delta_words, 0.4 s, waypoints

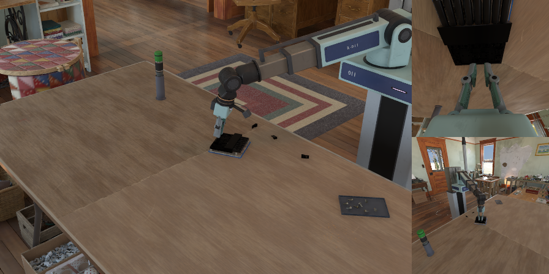R 41 978 1718, -17 98 7, -38 0 -93, 16. Base. Camera 1040, 0 50 86, 100 1 0

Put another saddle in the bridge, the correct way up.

R up 4 B500500500
